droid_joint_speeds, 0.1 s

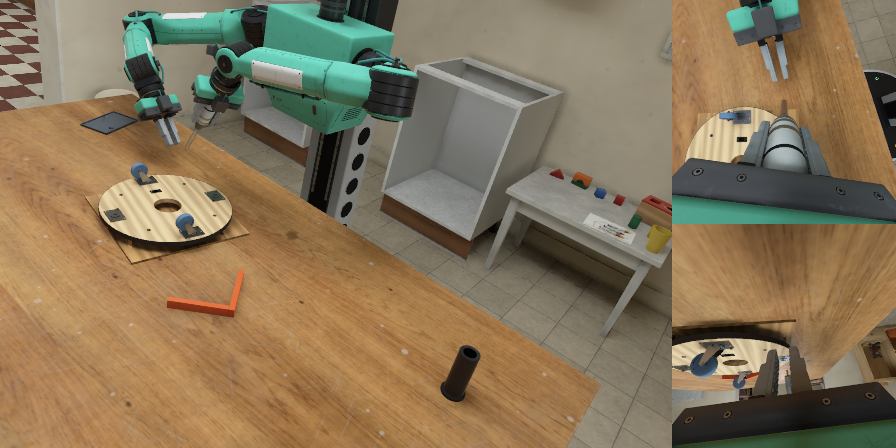R joints 64 60 -75 121 -80 53 -40, 474 -131 95, 0 69 -72, -100 -1 -1, 14. L joints 107 34 -101 117 -72 54 -36, 479 -2 213, -1 -49 -87, -91 36 -19, 35. Torso joints 544. Base. Camera 1305 999 752, -71 -47 -52, -63 75 19

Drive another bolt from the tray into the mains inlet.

[0.00, 0.42, 0.11, 0.01, 0.16, 0.32, -0.62, 0.88, 0.48, -0.20, -0.24, -0.08, 0.11, 0.74, 0.87, 1.00, -0.001, 0.000, 0.000, 0.00]
